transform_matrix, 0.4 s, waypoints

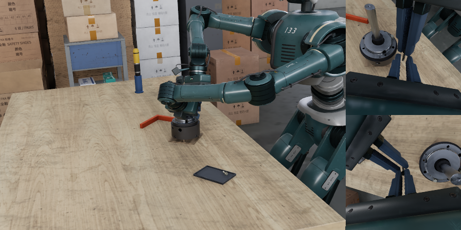R 456 -6 145, 16 31 -94, 31 -92 -25, 7. L 472 12 124, -56 -55 -62, -70 71 0, 14. Base. Camera 886 1498 660, -21 -92 -32, -97 24 -6
right matrix: 0.938 0.307 0.160 0.456 0.248 -0.919 0.307 -0.006 0.242 -0.248 -0.938 0.145; gripper: 0.007
left matrix: -0.443 -0.700 -0.560 0.472 -0.430 0.714 -0.553 0.012 0.787 -0.005 -0.618 0.124; gripper: 0.014
base: 0.000 0.000 0.000

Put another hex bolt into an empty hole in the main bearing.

right matrix: 0.953 0.272 0.135 0.451 0.225 -0.932 0.285 -0.021 0.203 -0.242 -0.949 0.181; gripper: 0.000
left matrix: -0.395 -0.739 -0.546 0.483 -0.505 0.671 -0.543 0.030 0.767 0.061 -0.638 0.138
